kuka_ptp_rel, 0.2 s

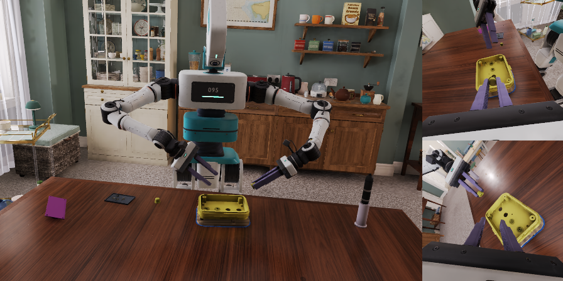R joints 69 45 -90 102 -67 39 4, 434 -4 161, -1 78 -62, 53 -53 -67, 42. L joints 72 61 -97 87 -37 55 -100, 460 182 148, 0 -81 -58, -100 6 -8, 21. Torso joints 407. Base. Camera 1744 -78 718, -96 5 -29, 4 100 4

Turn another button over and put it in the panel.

R: PTP_REL {A1 -8.10, A2 3.49, A3 6.46, A4 -0.95, A5 13.21, A6 -0.33, A7 -5.48}
L: PTP_REL {A1 -2.93, A2 -0.85, A3 -0.26, A4 1.83, A5 12.05, A6 -2.00, A7 -4.11}
L: GRIP(15.6)
SET_torso({t1 -5.6})
